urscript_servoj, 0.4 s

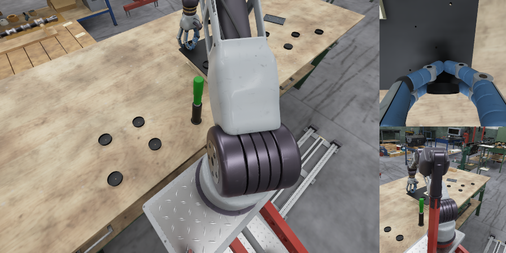R joints 31 54 70 0 55 -116, 882 -364 108, 0 0 -100, 9 100 0, 0, tips 18 -4 146, 18 8 147, -18 31 146, -18 -30 146. Torso joints 405. Base. Head -40 58. Camera 266 146 601, 40 -33 -85, -64 -77 0
servoj([0.5466, 0.9484, 1.2246, -0.0024, 0.9682, -2.0268])
rq_move(255)
set_thumb([0.018, -0.004, 0.146])
set_index([0.018, 0.008, 0.147])
set_middle([-0.018, 0.031, 0.146])
set_ring([-0.018, -0.030, 0.146])
set_torso([0.405])
set_base([0.000, 0.000, 0.0000])
set_head([-0.6927, 1.0206])

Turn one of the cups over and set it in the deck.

servoj([0.5518, 0.9318, 1.2707, -0.0026, 0.9404, -2.0322])
set_thumb([0.018, -0.001, 0.145])
set_index([0.018, 0.004, 0.145])
set_middle([-0.018, 0.028, 0.146])
set_ring([-0.018, -0.028, 0.146])
